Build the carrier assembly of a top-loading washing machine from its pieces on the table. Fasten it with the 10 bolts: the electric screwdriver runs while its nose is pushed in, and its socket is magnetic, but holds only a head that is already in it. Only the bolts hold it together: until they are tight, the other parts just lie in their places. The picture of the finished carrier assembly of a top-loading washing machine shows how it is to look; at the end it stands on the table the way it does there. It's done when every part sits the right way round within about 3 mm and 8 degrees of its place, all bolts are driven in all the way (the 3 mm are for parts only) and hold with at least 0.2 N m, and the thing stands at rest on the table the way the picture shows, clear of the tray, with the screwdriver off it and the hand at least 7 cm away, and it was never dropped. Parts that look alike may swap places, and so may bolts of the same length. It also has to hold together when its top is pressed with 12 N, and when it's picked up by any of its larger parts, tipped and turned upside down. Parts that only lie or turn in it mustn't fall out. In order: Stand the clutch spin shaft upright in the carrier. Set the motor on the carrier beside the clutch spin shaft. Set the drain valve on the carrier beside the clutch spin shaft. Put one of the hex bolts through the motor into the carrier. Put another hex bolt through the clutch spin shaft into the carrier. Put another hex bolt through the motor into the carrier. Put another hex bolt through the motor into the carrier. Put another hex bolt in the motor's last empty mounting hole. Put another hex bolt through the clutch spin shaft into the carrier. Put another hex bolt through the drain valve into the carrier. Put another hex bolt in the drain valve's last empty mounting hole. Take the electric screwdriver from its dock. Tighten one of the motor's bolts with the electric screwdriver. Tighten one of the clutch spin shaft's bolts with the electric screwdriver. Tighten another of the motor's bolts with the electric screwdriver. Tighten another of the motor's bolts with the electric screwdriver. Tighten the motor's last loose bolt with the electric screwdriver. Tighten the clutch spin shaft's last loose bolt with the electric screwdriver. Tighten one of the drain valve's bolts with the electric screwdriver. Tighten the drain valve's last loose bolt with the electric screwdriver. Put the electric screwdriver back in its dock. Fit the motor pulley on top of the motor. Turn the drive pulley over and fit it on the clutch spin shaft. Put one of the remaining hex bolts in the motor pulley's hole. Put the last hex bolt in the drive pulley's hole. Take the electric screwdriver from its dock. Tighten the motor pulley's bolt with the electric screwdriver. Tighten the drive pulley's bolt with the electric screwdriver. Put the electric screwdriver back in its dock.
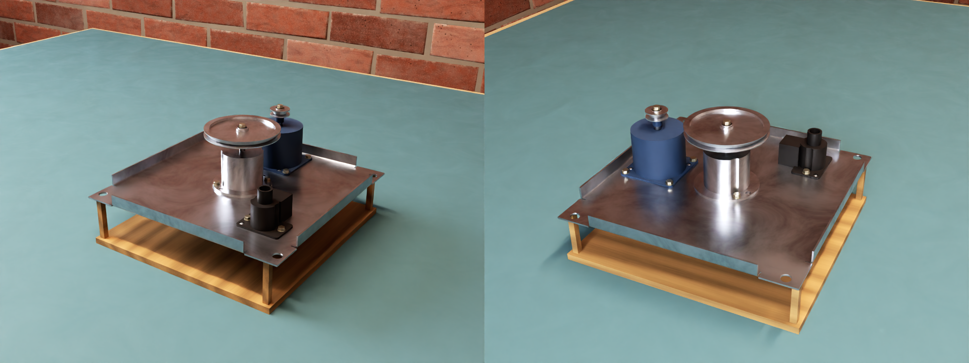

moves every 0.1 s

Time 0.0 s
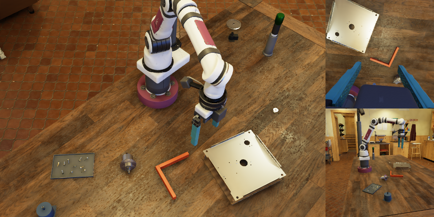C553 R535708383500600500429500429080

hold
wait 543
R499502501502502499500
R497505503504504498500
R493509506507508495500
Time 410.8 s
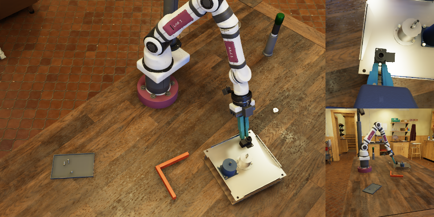C553 R580767419519591463411500454006

hold
hold
hold
hold
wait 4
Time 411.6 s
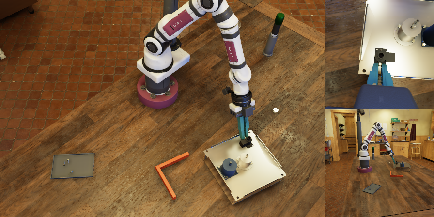C553 R580767419519591463411500454006

hold
hold
hold
hold
hold
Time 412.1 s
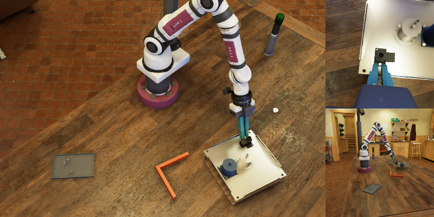C553 R580767419519591463411500454006

hold
hold
hold
hold
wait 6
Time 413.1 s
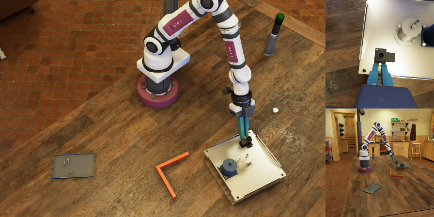C553 R580767419519591463411500454006

hold
hold
hold
hold
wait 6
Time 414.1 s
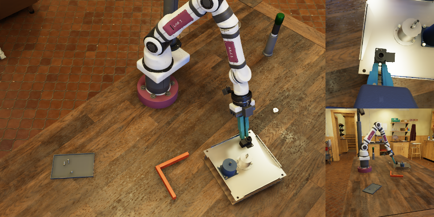C553 R580767419519591463411500454006

hold
hold
hold
hold
hold
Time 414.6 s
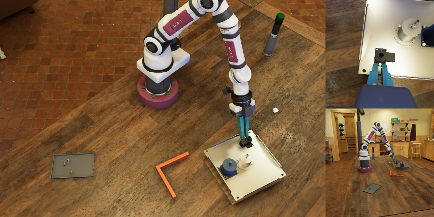C553 R580767419519591463411500454006

hold
hold
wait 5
R500501499
R500502499
